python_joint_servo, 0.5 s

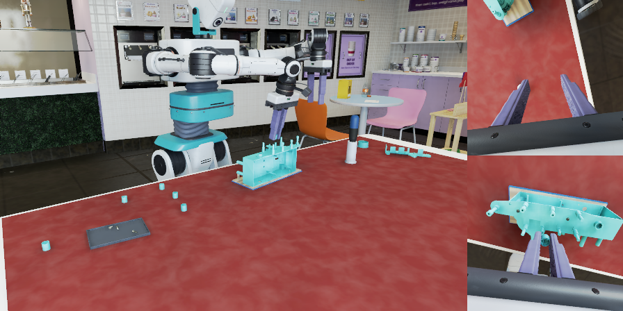R joints 90 9 -93 72 -77 92 67, 453 -4 156, -22 1 -98, -5 -100 0, 16. L joints 100 56 -85 104 -82 101 -63, 450 280 257, 2 0 -100, -93 37 -1, 60. Torso joints 356. Base. Camera 1193 -997 462, -66 69 -30, 72 69 -1
right.servo_j([1.577, 0.151, -1.622, 1.263, -1.344, 1.614, 1.168])
right.gripper.move(0.016)
left.servo_j([1.740, 0.978, -1.485, 1.811, -1.439, 1.759, -1.097])
left.gripper.move(0.060)
torso.move(0.356)
base.move(0.000, 0.000, 0.000)

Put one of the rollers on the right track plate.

right.servo_j([1.563, 0.129, -1.628, 1.229, -1.352, 1.601, 1.169])
right.gripper.move(0.000)
